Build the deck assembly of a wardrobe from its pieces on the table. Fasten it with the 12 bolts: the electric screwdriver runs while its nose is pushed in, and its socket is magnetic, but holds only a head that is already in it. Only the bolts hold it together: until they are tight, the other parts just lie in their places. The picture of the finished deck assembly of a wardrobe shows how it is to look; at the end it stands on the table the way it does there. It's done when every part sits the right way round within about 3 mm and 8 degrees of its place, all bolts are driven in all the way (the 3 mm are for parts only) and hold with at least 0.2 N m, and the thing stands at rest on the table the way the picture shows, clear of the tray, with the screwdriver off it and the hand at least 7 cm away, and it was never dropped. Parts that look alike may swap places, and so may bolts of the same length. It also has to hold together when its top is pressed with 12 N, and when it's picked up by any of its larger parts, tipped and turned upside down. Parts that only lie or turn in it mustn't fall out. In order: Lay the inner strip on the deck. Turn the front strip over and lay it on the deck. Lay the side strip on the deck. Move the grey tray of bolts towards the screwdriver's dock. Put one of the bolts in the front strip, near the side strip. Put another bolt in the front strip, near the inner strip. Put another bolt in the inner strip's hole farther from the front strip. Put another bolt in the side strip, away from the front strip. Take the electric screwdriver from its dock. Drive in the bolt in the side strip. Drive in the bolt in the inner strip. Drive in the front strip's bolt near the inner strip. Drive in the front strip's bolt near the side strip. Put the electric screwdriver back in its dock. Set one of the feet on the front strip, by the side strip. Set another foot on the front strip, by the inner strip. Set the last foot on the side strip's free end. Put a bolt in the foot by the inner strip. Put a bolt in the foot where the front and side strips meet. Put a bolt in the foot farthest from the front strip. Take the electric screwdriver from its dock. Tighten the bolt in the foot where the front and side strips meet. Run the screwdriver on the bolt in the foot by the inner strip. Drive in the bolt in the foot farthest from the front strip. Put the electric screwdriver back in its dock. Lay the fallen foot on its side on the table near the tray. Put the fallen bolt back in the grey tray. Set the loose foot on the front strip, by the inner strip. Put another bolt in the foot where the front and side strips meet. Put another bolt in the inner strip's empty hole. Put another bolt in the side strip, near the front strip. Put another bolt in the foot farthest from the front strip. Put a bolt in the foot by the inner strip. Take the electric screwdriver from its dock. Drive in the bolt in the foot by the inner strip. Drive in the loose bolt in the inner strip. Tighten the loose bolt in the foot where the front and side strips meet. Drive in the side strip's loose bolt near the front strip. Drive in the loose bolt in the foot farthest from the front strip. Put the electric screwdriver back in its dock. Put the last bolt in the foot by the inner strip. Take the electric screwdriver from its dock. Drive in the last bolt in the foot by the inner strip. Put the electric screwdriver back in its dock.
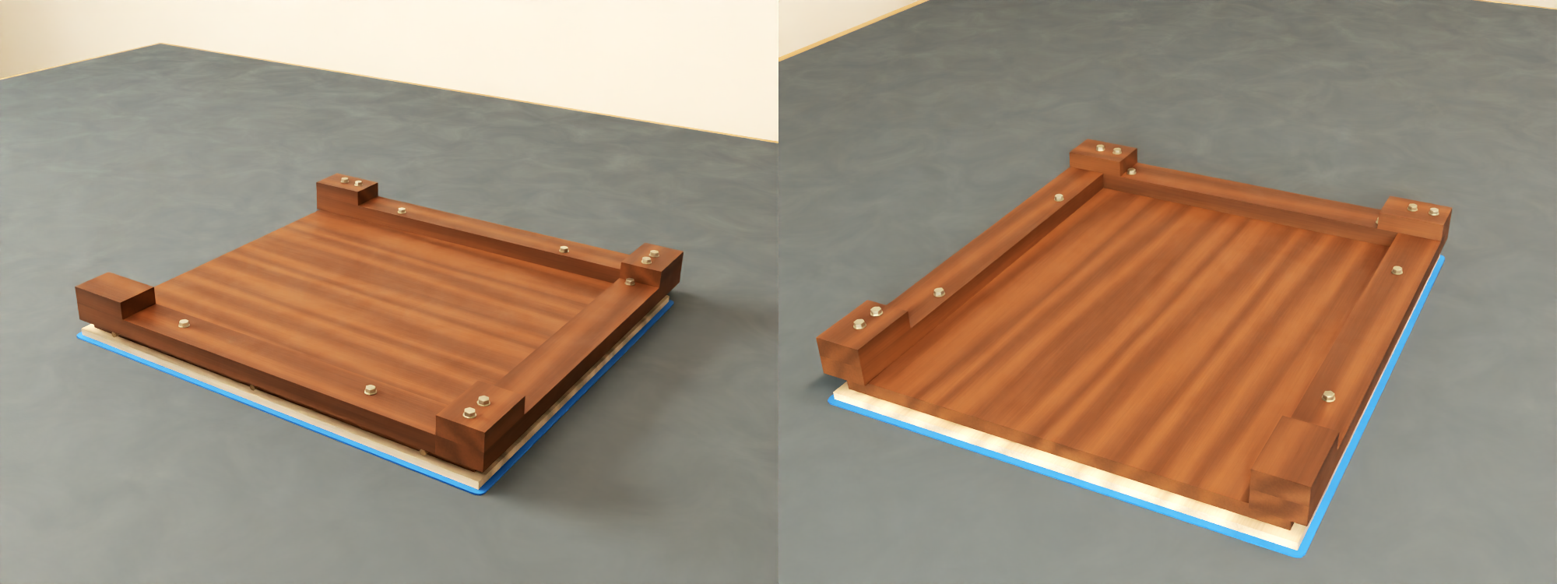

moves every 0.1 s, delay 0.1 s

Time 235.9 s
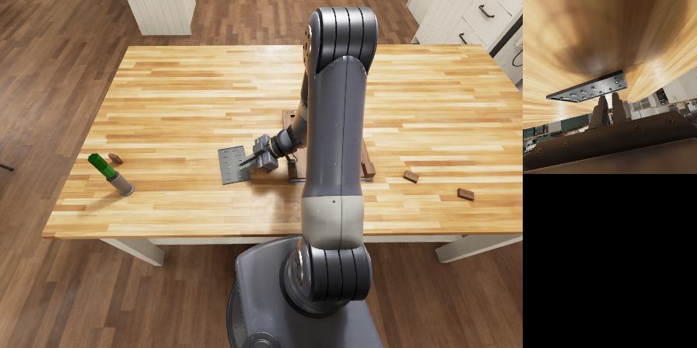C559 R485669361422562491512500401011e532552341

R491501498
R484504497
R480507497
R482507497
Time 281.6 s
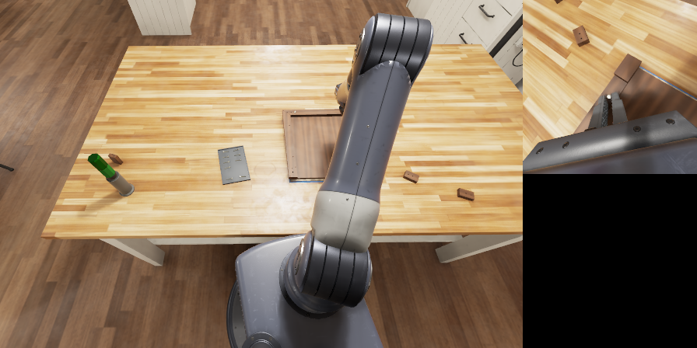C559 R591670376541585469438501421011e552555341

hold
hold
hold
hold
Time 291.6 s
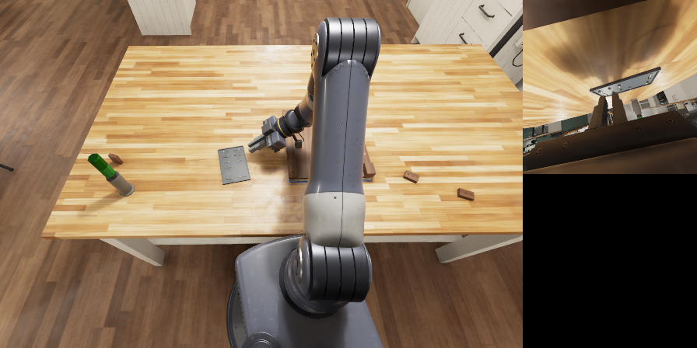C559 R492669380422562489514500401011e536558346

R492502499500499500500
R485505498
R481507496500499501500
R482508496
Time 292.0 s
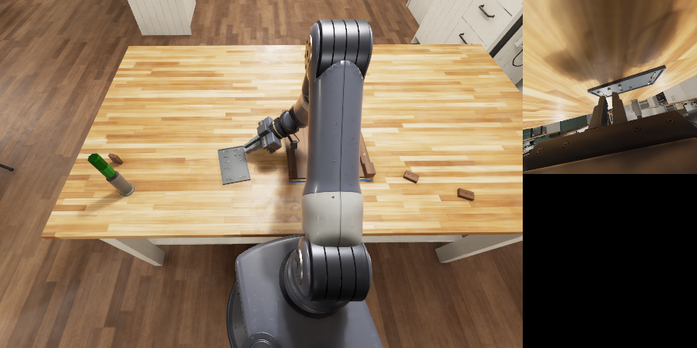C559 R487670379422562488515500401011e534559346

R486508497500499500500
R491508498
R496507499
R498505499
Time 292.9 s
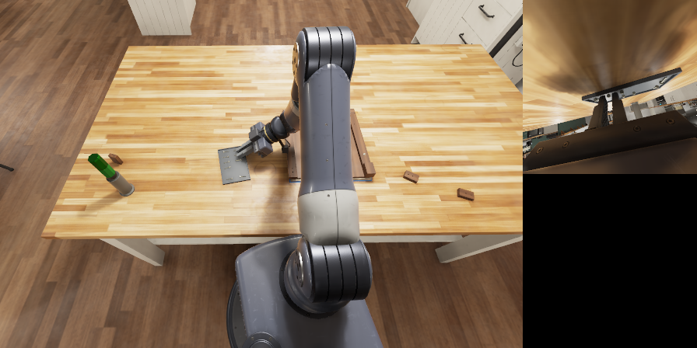C559 R481675378422561487516500401010e529563349

hold
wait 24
R500500499
R500497499
R501493499501499500500
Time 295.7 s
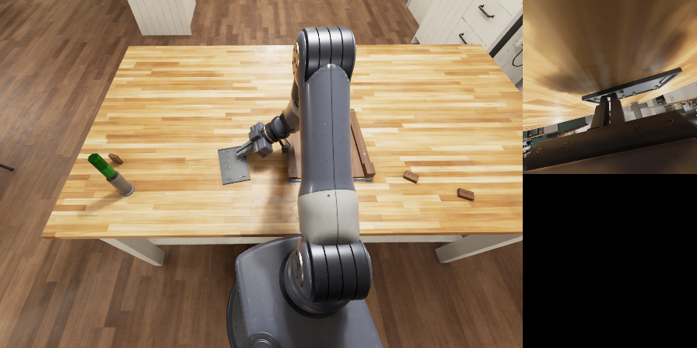C559 R481675378422561487516500401006e529563349

R503488499504497500500
R507484499510494499500
R512482498516491499500
R517483497521487499500
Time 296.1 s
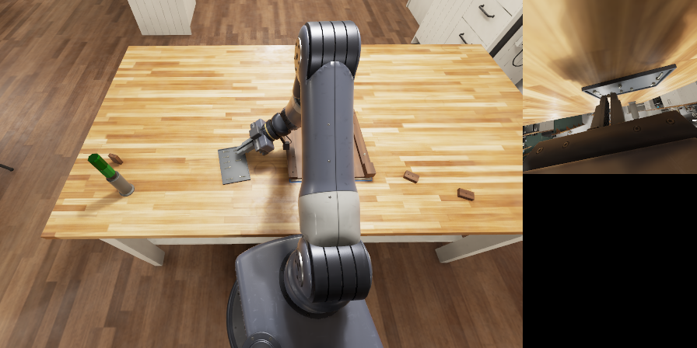C559 R482670378423563488521507402006e530559346

R521484496527483498500
R522488496529481497500
R523493497529480496500
R523497497529478495500
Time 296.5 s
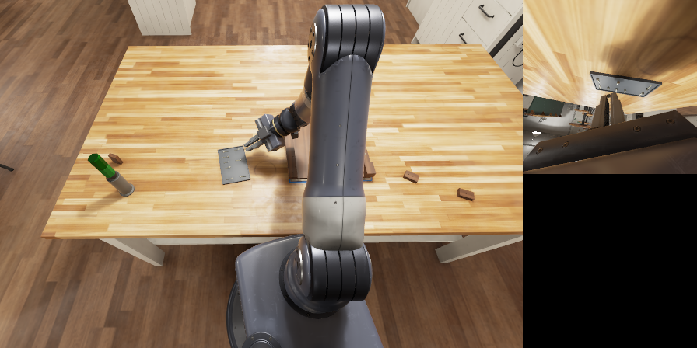C559 R491664377427568496543541419006e534550339

R521499497529478495500
R521500497529478494500
R522500497527477493500
R524500497527476492500
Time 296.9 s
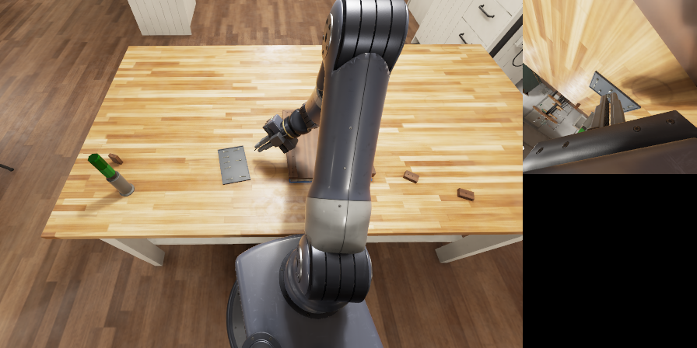C559 R500664376432573504567564461006e537545335

R524501497526477491500
R525500496526476490500
R525499497525475490500
R524499497524475489500
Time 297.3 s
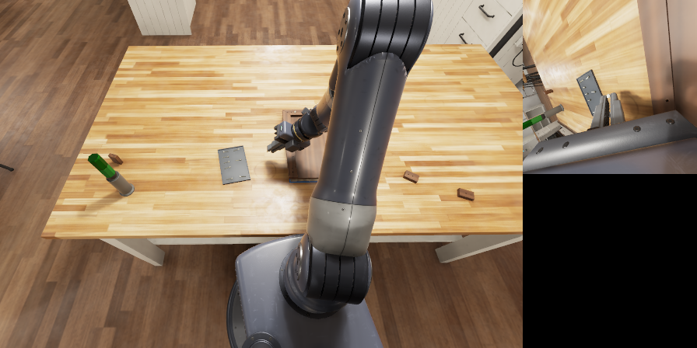C559 R511664375439579512579559515006e541542330

R524498497523474488500
R524498497522474488500
R523498497522474487500
R522500496520475487500
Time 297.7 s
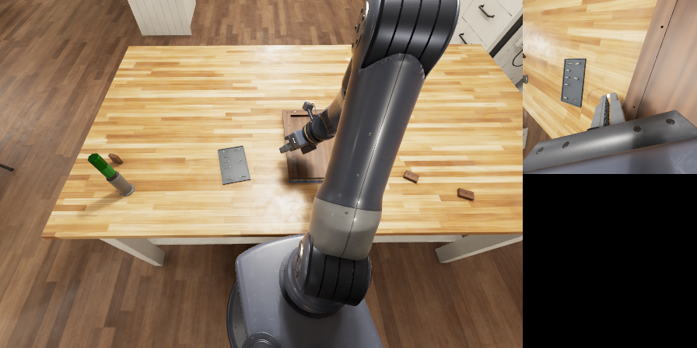C559 R522663374447583519572532561006e545539326

R519502497516479489500
R515504497512484492500
R509506497507490494500
R504507498504494497500
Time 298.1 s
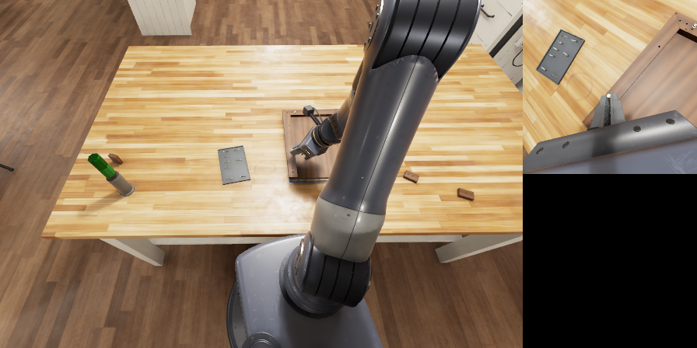C559 R530664373454585525551503586006e548538324

R502506500
R501504500
hold
hold
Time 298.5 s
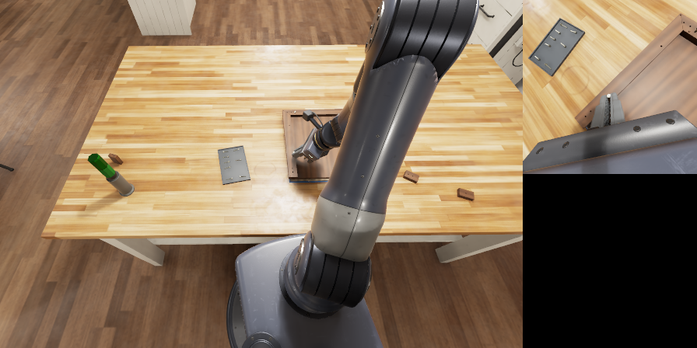C559 R531667373455585525547499588006e548539325

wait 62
R499500499
R499501499
R500502500
hold
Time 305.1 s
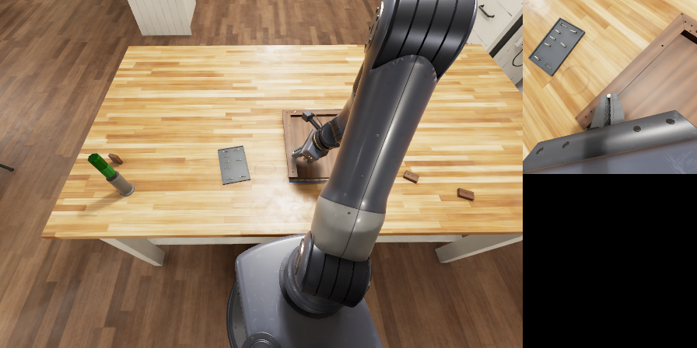C559 R531667372455585525547499588006e548539326

R500501499
R500501499
hold
R500501499
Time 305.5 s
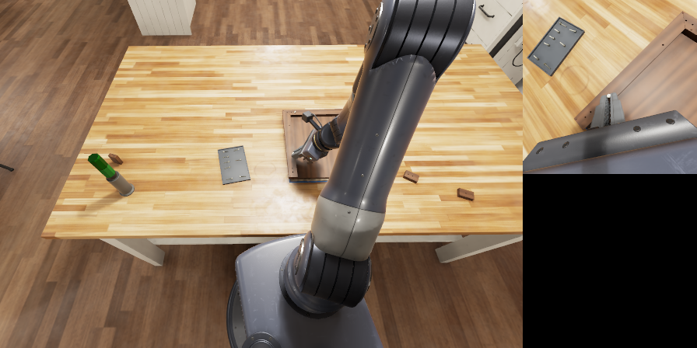C559 R531668372455585525547499588006e549540326

hold
R500502499
hold
hold
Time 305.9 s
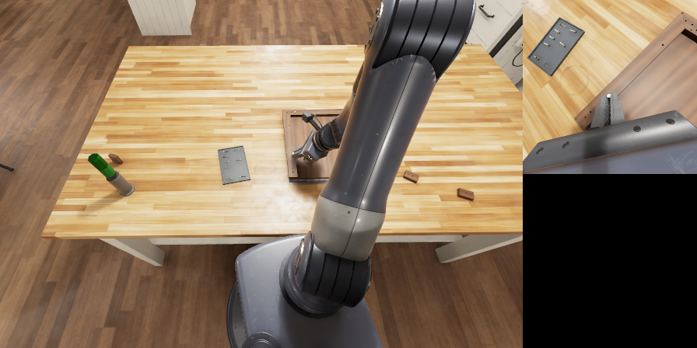C559 R531668372454585526547499588006e549540326

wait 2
R500501499
R500500500
R500498500
hold
R501499500
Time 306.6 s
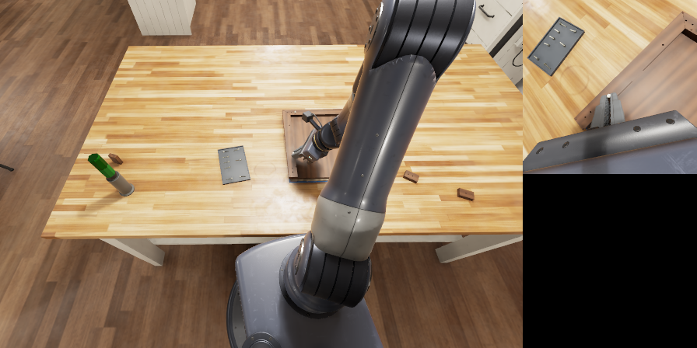C559 R531667373455585525547499588006e548539326

hold
R501500500
hold
R500501499
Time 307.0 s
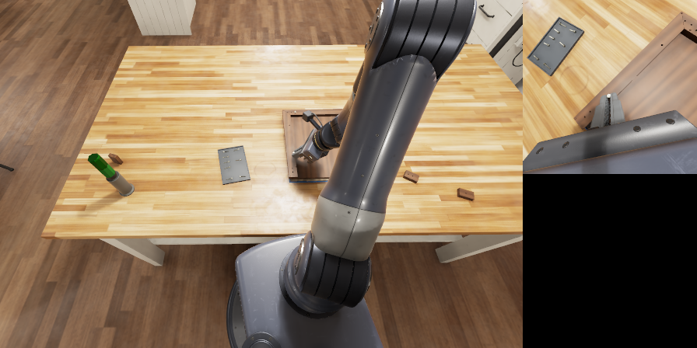C559 R531667373455585525547499588006e549539326

R500501499
R500501500
hold
hold
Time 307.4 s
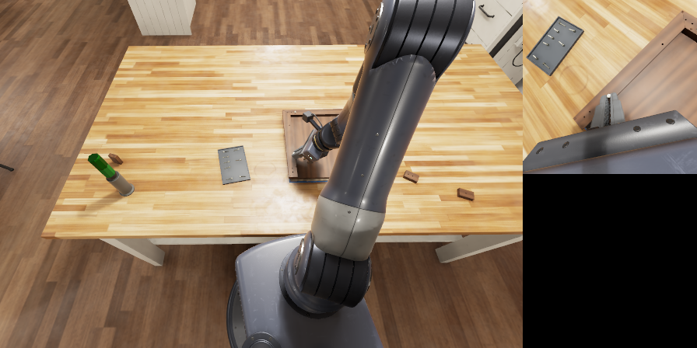C559 R531668373455585525547499588006e549540326

hold
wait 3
R500500499
R500501499
R500502499
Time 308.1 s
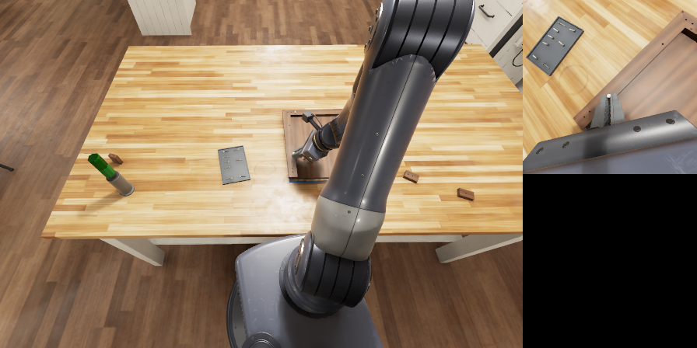C559 R531668373455585525547499588006e549540327

R501502500
R501502500
R500502499
hold
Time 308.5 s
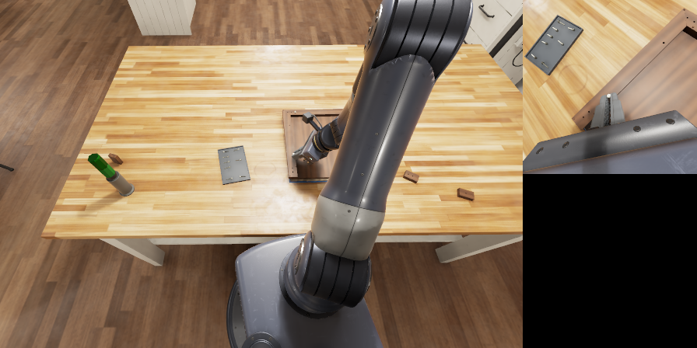C559 R531669373454585525547499588006e549541327

R500500499500500499514
R501500499500500500505
R500500499500500500500
hold
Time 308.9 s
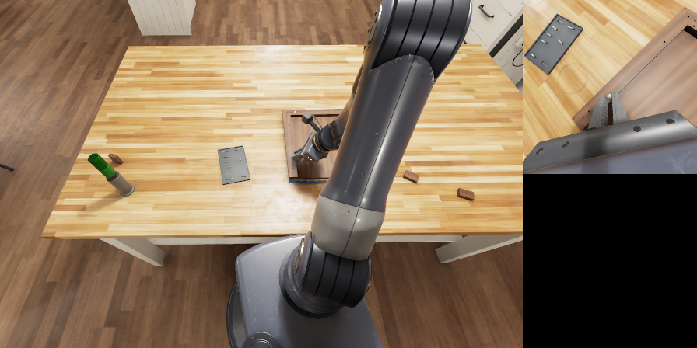C559 R531670372455586525547499588011e549541327

R500499500
hold
hold
hold
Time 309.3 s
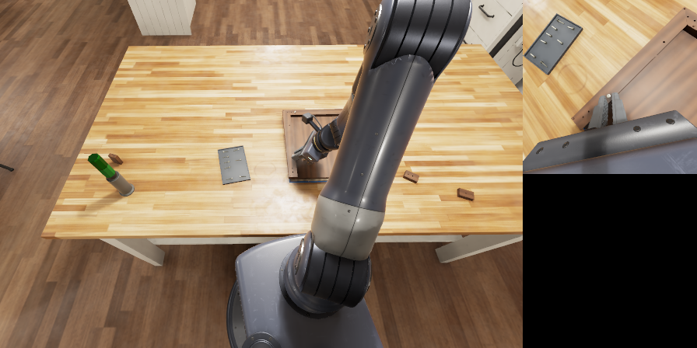C559 R531669372455586525547499588011e549541327

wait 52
R500498500
R500496500
R498492499500500500503
R494487499499500501500
R487483497497501502504
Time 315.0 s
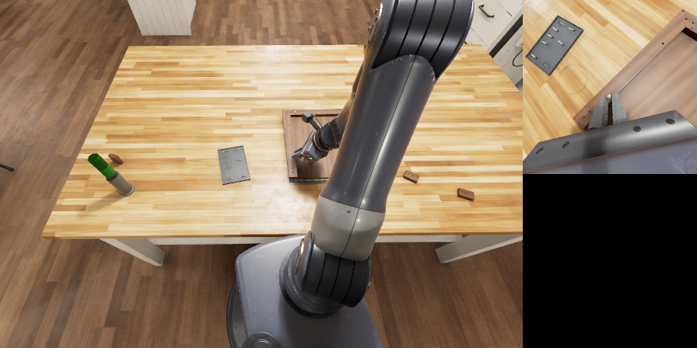C559 R531668372455586525547499588013e548539326

R477483495495502503500
R467482493493502504503
R459481491490502505500
R454481490489503505503
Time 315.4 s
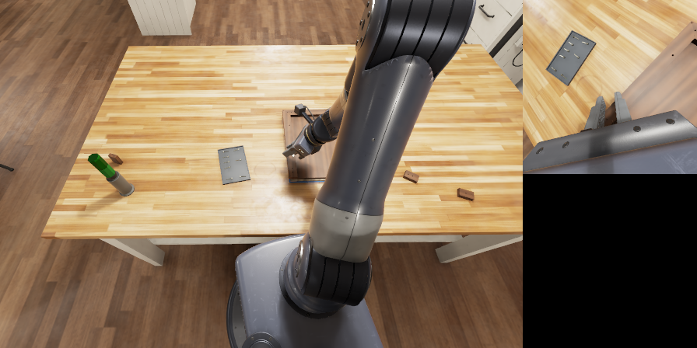C559 R521660371452585520549507587020e542535321

R454481489488504504500
R454482489487504502500
R452482489487504501500
R453483489487504500506
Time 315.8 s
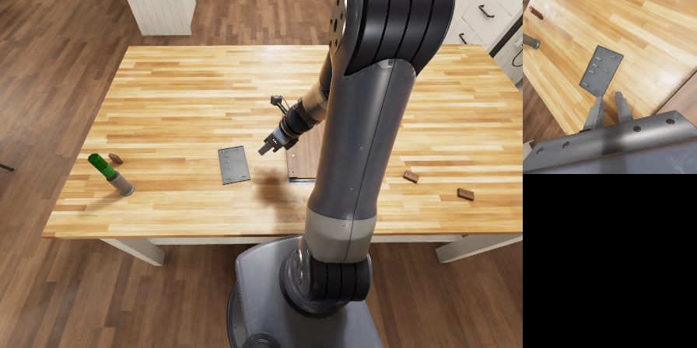C559 R501652366449585507553525581023e532531316

R456483488487504498500
R457483488487505497500
R457484488488506495500
R455485489489507494506
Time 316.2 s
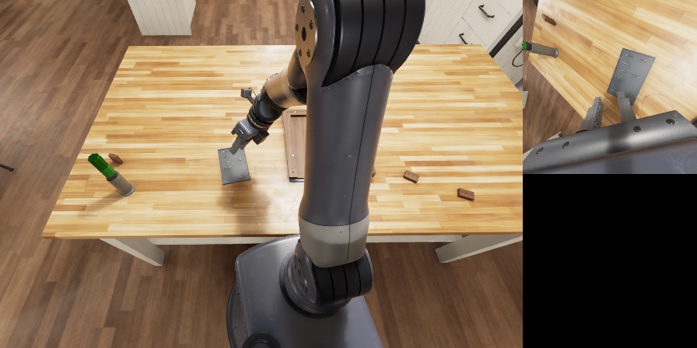C559 R481645361451587493559538571029e523530311

R454486489489507493500
R456487490490508492500
R456488491492509490500
R455488491493510490505
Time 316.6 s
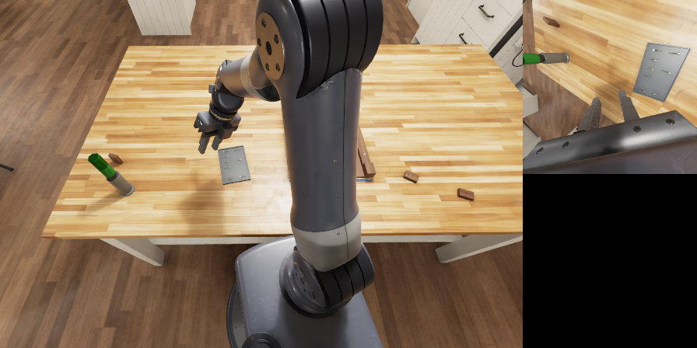C559 R459638356462591483572541556035e511531309

R454488492494511490500
R454487492495511489504
R454486492497512489500
R454487493499514489500
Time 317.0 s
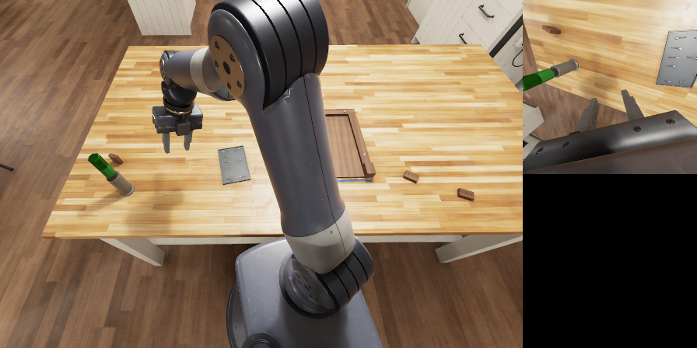C559 R438633352476595480586530540044e499535309

R455490494500515490500
R454491493501515490506
R452490492503516490500
R453491492505518491500
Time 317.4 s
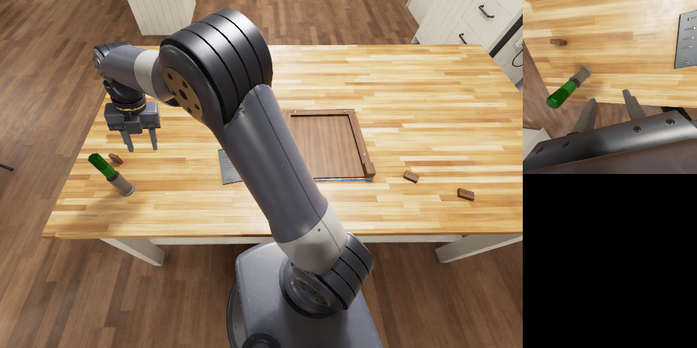C559 R417629349489598485597515520050e485544309

R454492493506519493500
R457492493506518494500
R463492493505515495500
R471493494505513497505
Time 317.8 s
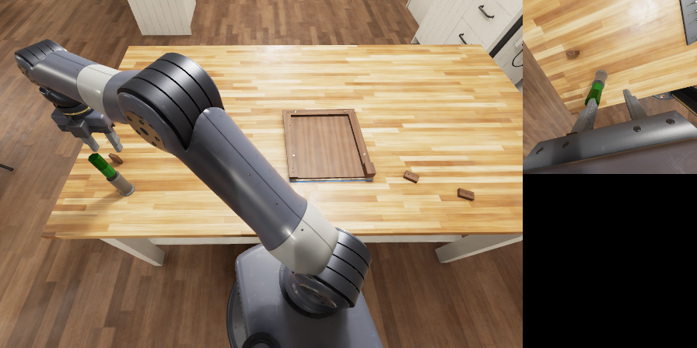C559 R400626346497600494600503497050e474553307

R481495496504509499500
R490496498502505500500
R496498499501502500497
R499499499500500500500
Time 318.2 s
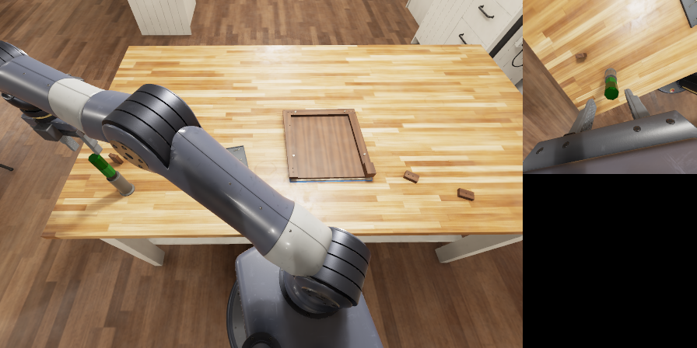C559 R390624344500600499599500483055e466562306

hold
hold
hold
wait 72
R502499499500499500503
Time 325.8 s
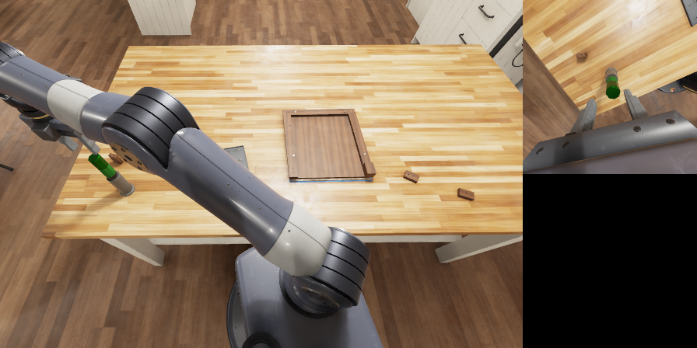C559 R390624344500600499599500483052e465562307

R502502499500496500500
R503505499500492500494
R504510498500486500500
R505515497501481500500
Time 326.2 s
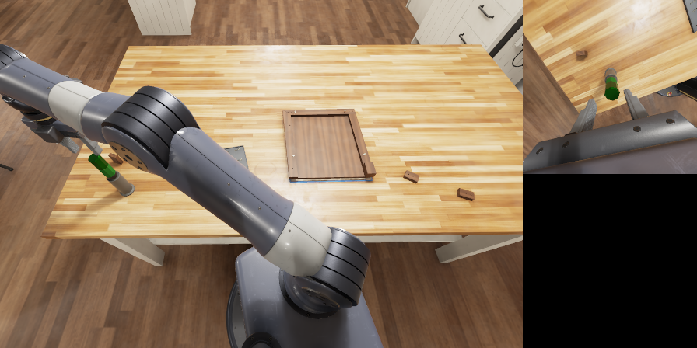C559 R390626344500600499600500492048e466562306

R504520497501483500500
R504523497500487500500
R503526499500492500500
R502527500
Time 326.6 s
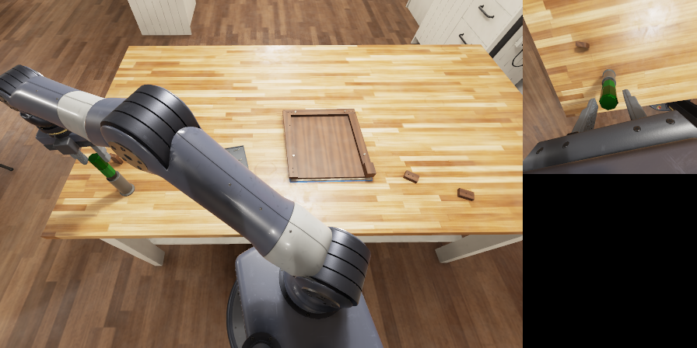C559 R392635343501600500599500515048e466561306

R502527500
R501523499
R501516499
R501510500
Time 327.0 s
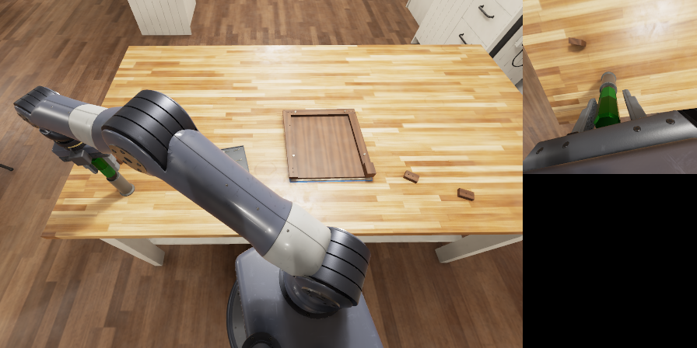C559 R392647343500600500599500516048e465564307

R501505500
R501501500500500501460
R501499500500500501460
R501498500500500500460
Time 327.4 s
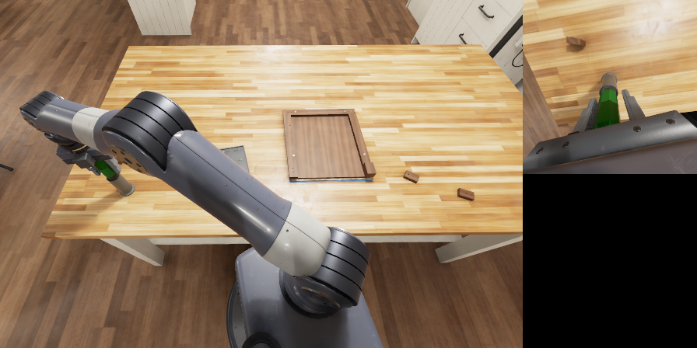C559 R392649343500600500599500516036e464564307

R501499499500500500463
hold
hold
hold
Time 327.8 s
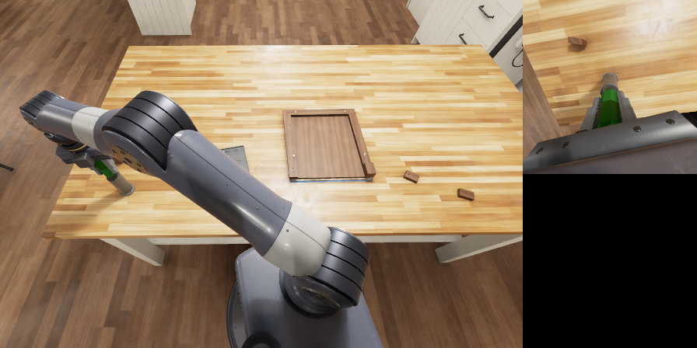C559 R391648343499600500599501516029e464564307

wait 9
R503499500
R502495500
R502490500
R502480500
R502471499
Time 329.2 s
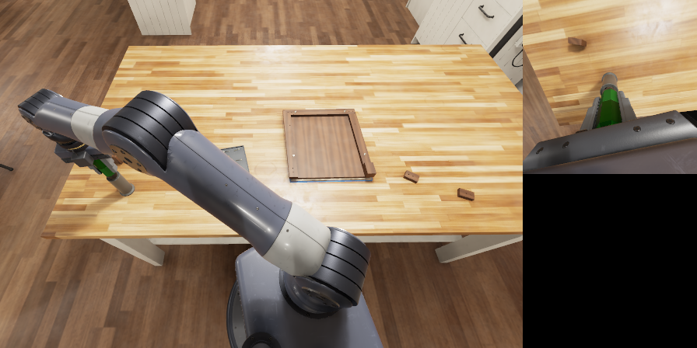C559 R392647343500600500599500516029e465564307

R501464499
R501462499
R502461499
R506464500
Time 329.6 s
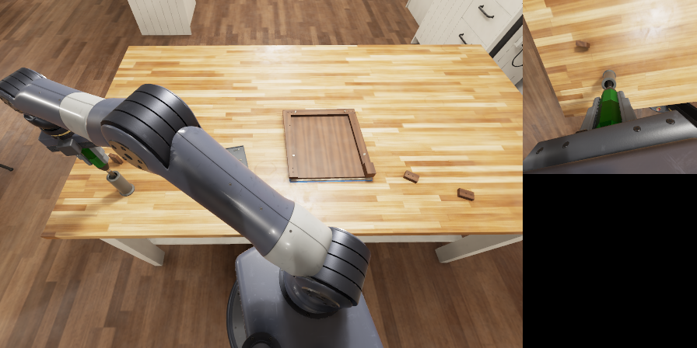C559 R392633343500600500599500516029e467560306

R514472503
R523479506
R535490507
R543498508
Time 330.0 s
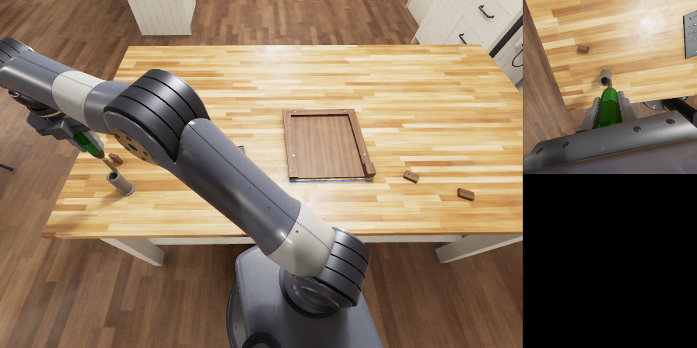C559 R397621345500600500599500516029e472553305

R549501509
R551501510
R551501510
R552501511500500499500
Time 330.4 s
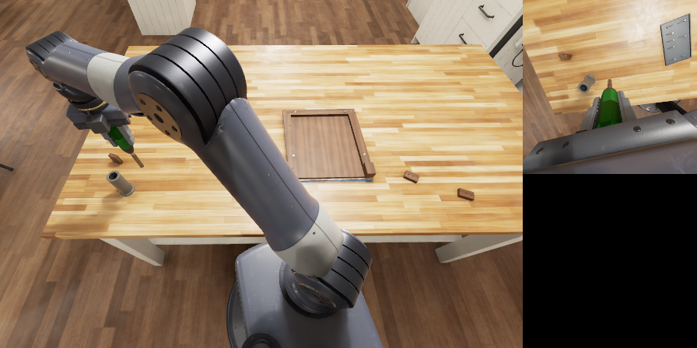C559 R420622349499600500599501516029e489538303

R551502510
R552503509
R553503510
R553503511
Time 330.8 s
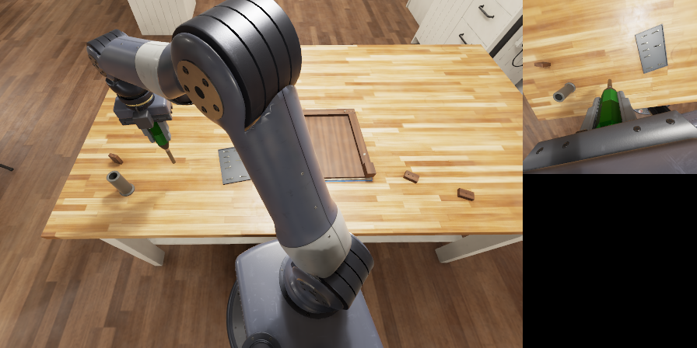C559 R439623354500600500599500516029e499533302

R552502511
R549501511
R551502511
R553504510
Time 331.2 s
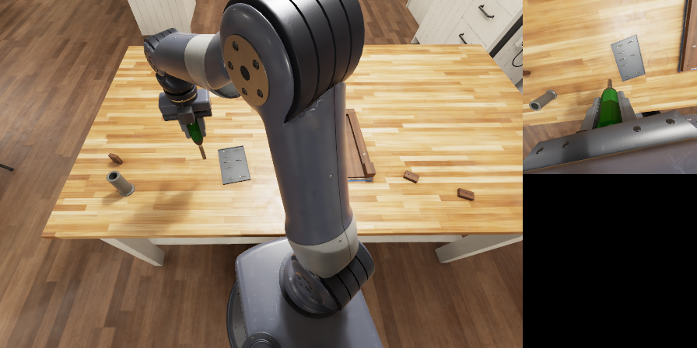C559 R461625359499600500599501516029e510528301

R554504510
R553504510
R553505509
R551504508
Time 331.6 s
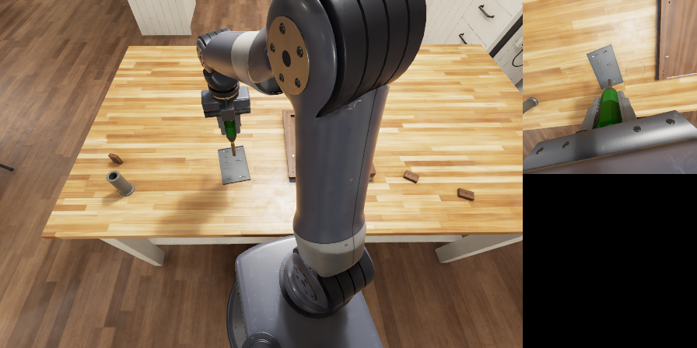C559 R484627364499600500599501516029e519526299

R552504508
R551504509
R553504510500500499500
R551504510
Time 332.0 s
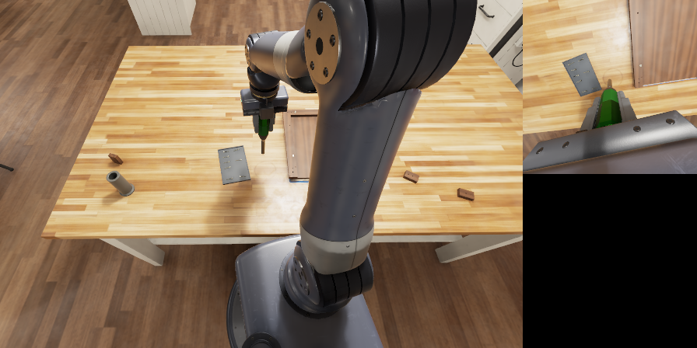C559 R509630368499600500599501516029e528525300

R546503509
R538502508
R527501505
R517501503
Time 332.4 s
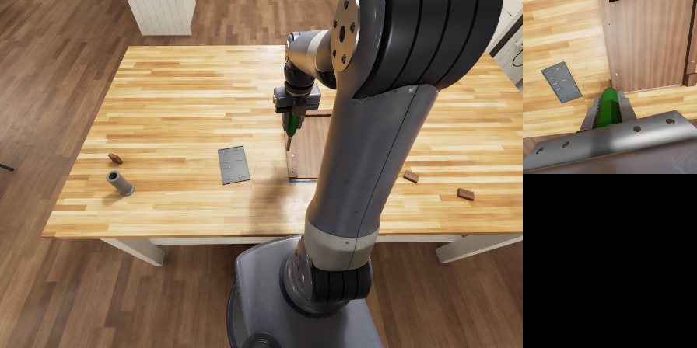C559 R528632372500600500599500516029e532525302

R508500501
hold
hold
hold
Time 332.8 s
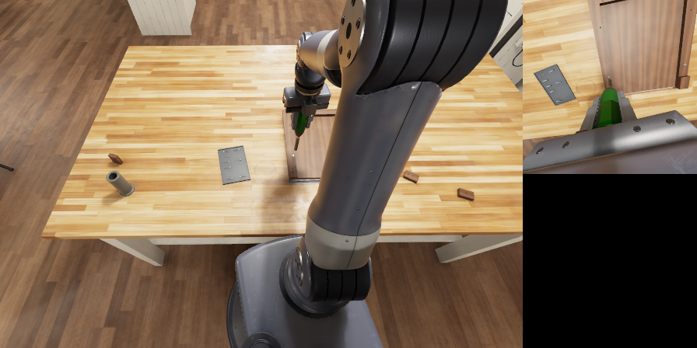C559 R531632373500600500599500516029e533526303

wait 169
R501501500
R501505500
R500508499
R500509500
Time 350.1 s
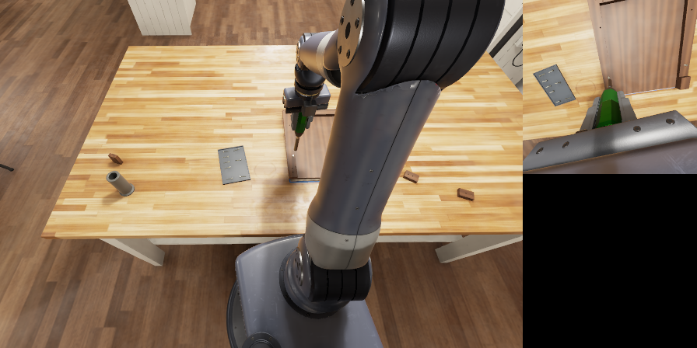C559 R531634373500600500599500516029e533526304

R500510501
R500509501
R500506500
R500502500
